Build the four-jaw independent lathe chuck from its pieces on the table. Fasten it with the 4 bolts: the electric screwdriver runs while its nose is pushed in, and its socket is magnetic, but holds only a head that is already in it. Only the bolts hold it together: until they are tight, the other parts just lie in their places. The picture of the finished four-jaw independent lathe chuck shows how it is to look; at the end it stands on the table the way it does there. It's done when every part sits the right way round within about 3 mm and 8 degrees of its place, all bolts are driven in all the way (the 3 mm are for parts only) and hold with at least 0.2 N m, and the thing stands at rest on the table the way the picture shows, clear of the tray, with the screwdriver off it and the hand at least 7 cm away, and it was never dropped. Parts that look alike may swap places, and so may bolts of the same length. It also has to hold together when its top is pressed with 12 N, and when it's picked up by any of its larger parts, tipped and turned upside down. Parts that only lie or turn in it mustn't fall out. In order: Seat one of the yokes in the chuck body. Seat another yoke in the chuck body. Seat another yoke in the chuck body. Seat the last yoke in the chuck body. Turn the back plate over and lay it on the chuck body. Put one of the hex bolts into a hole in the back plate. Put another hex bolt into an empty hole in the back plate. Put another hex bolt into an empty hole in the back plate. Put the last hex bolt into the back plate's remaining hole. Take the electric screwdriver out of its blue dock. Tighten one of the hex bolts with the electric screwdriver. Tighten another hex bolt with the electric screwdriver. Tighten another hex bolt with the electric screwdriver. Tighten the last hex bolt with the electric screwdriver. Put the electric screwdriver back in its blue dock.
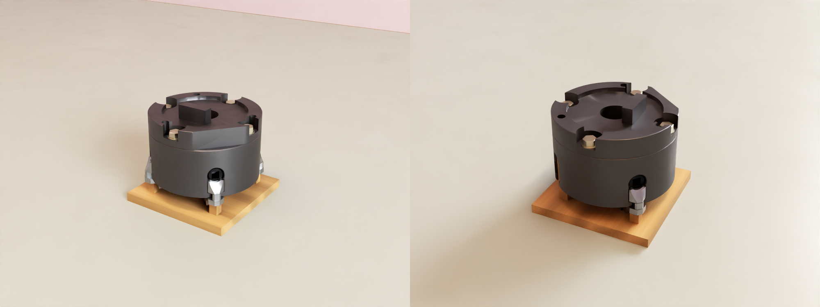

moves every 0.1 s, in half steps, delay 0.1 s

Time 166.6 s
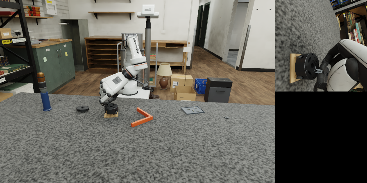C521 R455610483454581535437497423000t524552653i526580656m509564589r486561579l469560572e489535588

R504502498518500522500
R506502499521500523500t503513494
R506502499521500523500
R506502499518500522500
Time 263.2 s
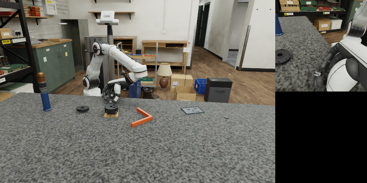C521 R451622514461585466429495571012t524543655i525590657m509562606r486557593l469556585e433547586

R494504497
R495506498
R497506499
R498504501
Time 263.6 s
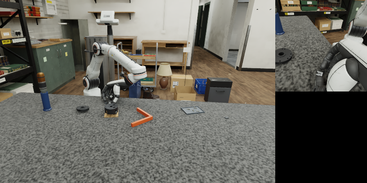C521 R450624513461585466429495571012t524543655i525590657m509562606r486557593l469556585e433547585

R498504501
R498498501
hold
hold
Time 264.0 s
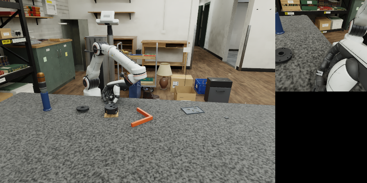C521 R450624513461585466429496571012t525543655i525590657m509562606r486557593l469556585e433547585

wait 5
Rt500504500i500496500
R499498503499500498500t500505500i500495500
Ri500495500
Rt500503500i501495500
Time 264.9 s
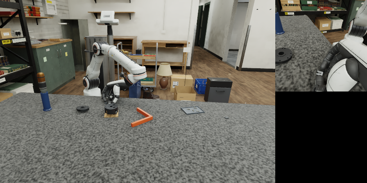C521 R451624513461586466429496571007t525546655i525587657m509562606r486557593l469556585e433547585

Rt500502500i501495500
Rt500502500i501495500
Rt500503500i500495500
Rt500504500i500495500
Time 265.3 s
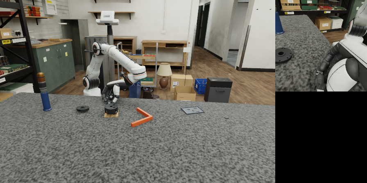C521 R451624513461586466429496571001t525549655i526581657m509562606r486557593l469556585e433547585

Rt500504500i501495500
Rt500501499i500498498m500500499
R498500501t500503497i501496496m500500497r500500497l501500498
Rt501506496i501494495m500499495r500500496l501501496
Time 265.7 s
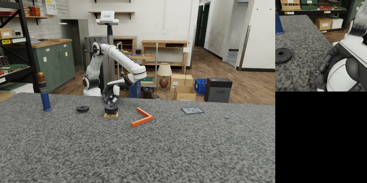C521 R451624513461586466429496571000t524550656i526579657m509562605r486557593l469556585e433547585

R500498500i501494497r500500496
R500494500m500500495r500500496l501501496
R500488500m500500495r500500496l501501497
R498480501r500501496l500501497
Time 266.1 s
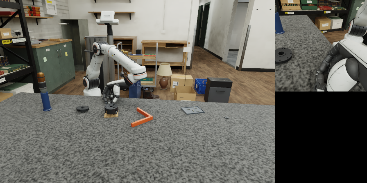C521 R451623513461586466429496570000t525550655i526579657m509562599r486557588l470557580e433547585

R498476501m500500496r500501496l500500497
R498476501m500500496r500501496l500501497
R496480502m500500496r500501496l500501497
R496484502m500500496r499501496l500501497
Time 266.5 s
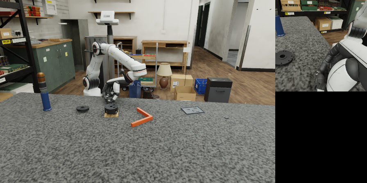C521 R451619513461586466429496570000t525550655i526579657m510562594r486558583l470558576e432546586

R497490499m500501497r499501497l500501497
Rr499502498
Rm500502498
Rr500502499
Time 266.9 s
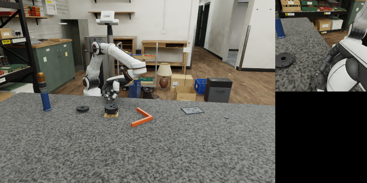C521 R450617513461586466429496571000t525550655i526579657m510563590r486559580l469559573e432546586

hold
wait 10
R498498501500498500500
R499494498504494498500
R500492496506486499500
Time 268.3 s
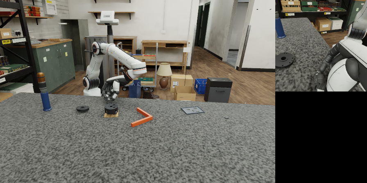C521 R450617513462586466428496570001t525550655i526579657m510564589r486561579l469559572e432546586

R501488493511474499500t500507497
R502484490514464497500
R501480486519458497500
R502480483520452499500
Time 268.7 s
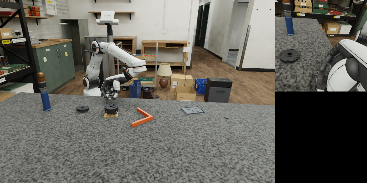C521 R451615510470590467415491552001t524550655i526579657m510564589r486561579l469559572e429544590

R503480480520450499500
R502480478520450499500t501507497
R504480478519450501500
R504478478520448503500
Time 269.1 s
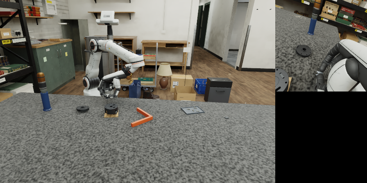C521 R453611506482595473402486515001t524550655i526579657m510564589r486561579l469559572e425541594

R505480479520448503500
R505480479517450502500
R506480477518450504500
R506482477517450507500
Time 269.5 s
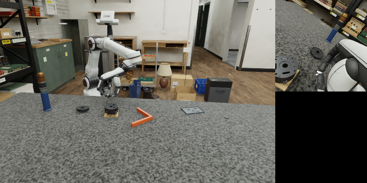C521 R454608501488597481403484480001t524550655i526579657m510564589r486561579l469559572e422539597

R507482478515448508500
R508482480514448506500
R508480480514448509500
R508482482512448510500
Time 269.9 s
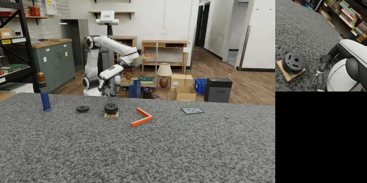C521 R456604496487599492422484439001t524550655i526579657m510564589r486561579l469559572e417537601

R509484484512448510500
R507486483510450510500t502507497
R508488482511450512500i501494498
R511490483509450513500
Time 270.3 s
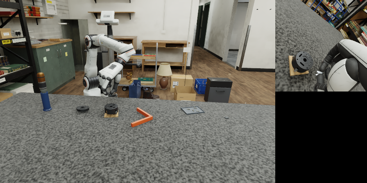C521 R458601492480598495453486413001t524550655i526579657m510564589r486561579l469559572e414536604

R511490483507448512500
R510492485505448513500
R509494486506448515500
R510494485504448516500i501494496
